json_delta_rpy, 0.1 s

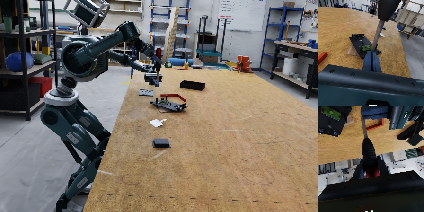R 475 37 249, 79 14 -60, -17 98 0, 34. L 466 48 103, 25 -93 -25, -97 -26 0, 2. Base. Camera 434 -1713 511, 3 95 -30, 100 -1 6

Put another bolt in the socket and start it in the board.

{"right": {"position": {"x": 0.4, "y": 0.0, "z": 0.8}, "grip": 0.00}, "left": {"grip": 0.11}}
